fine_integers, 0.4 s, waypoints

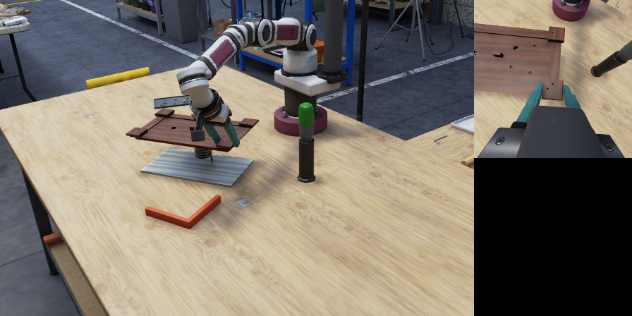R 388 195 133, -47 -32 -83, -56 83 0, 41. Camera 957 1205 667, -45 -77 -45, -84 53 -6
38791,19450,13290,7459,-24471,2354,4076

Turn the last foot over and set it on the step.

38881,19423,13036,7445,-24473,2334,3080
